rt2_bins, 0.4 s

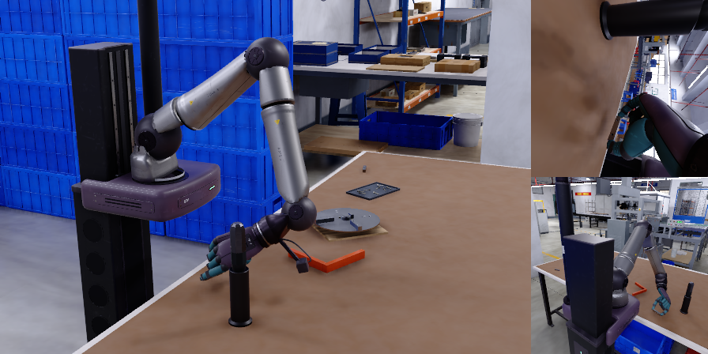R 301 -150 30, -73 22 -64, -29 -96 0, 30, tips 15 16 124, 15 78 125, 6 45 63, -10 42 57, -22 42 51. Base. Camera 1053 -1382 682, -43 85 -29, 89 45 -1

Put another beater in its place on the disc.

0 129 128 132 128 128 128 215 128 128 128 128 128 128 128 128 128 128 129 127 128 128 128 128 128 128
